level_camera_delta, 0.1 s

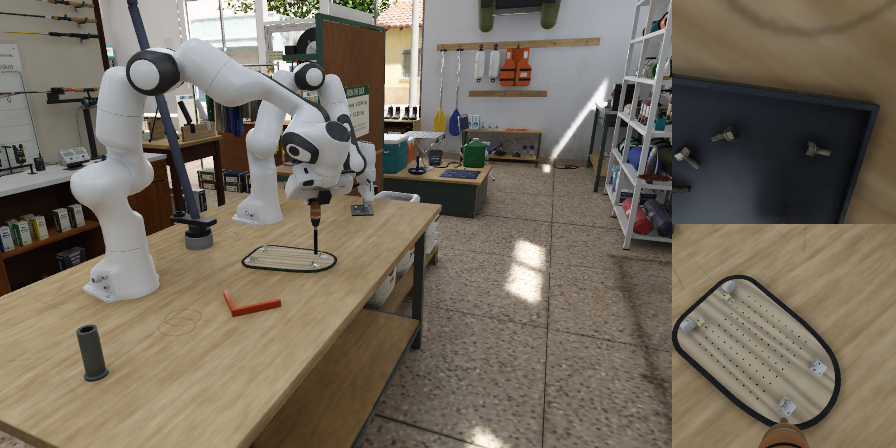R -69 371 1335, -25 80 54, 92 2 40, 33. L 126 582 2030, 0 100 0, -14 0 99, 7. Camera 605, -1 32 95, 100 2 0

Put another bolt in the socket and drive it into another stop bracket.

R500499500500500500490 L497504500500500500501
